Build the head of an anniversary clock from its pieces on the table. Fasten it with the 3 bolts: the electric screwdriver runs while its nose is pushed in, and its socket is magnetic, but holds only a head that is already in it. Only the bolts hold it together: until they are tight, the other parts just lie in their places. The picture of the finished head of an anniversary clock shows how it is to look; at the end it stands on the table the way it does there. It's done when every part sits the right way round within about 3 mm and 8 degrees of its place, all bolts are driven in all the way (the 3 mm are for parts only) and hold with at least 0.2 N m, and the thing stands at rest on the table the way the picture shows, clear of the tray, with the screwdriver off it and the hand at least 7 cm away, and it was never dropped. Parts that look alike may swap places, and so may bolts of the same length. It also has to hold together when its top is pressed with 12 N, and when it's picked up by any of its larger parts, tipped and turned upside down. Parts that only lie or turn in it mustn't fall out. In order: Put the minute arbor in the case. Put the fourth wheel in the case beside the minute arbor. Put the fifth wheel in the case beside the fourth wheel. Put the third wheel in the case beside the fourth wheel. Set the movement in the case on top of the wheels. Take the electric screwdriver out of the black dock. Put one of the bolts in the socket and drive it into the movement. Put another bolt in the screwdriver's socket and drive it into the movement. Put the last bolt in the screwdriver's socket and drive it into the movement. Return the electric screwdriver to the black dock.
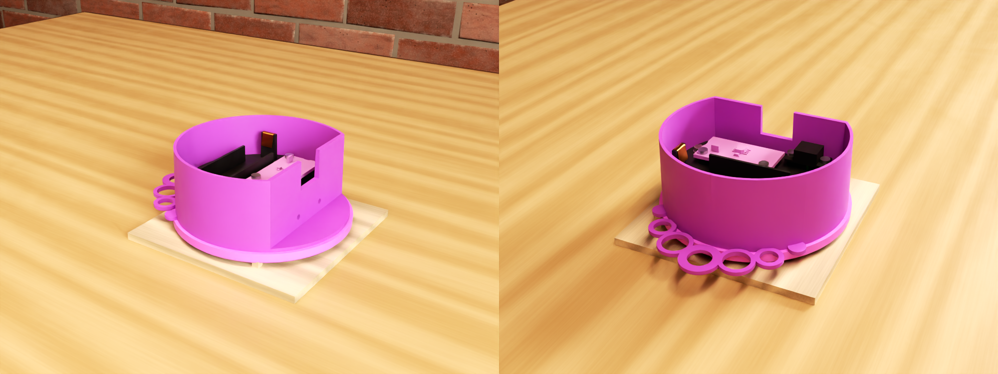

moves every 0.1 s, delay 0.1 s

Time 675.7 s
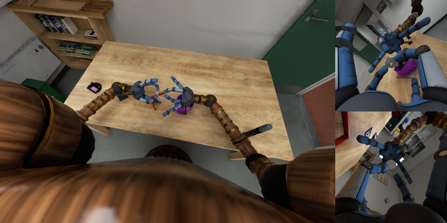C564 R497650352402500518500400501029t500476678i646500657m500524679r354500657e616656248 L484650355599497484484499401034t500527663i621500674m500473663r379500675e362634278

hold
Lm500505497
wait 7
R498499500
R494500501
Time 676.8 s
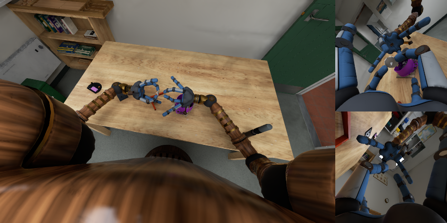C564 R497650353402500518500400501029t500476678i646500657m500524679r354500657e615656248 L484650355599497484484499401034t500527663i621500674m500473663r379500675e362634278

R490501501
R488500500
R489500500
R491500500
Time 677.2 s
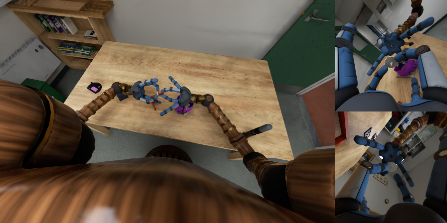C564 R492651353402500518500400501029t500476678i646500657m500524679r354500657e613657250 L484651355599497484484499401034t500527663i621500674m500473663r379500675e362634278

R494500500 Lm499505497
Re502498506
hold
hold
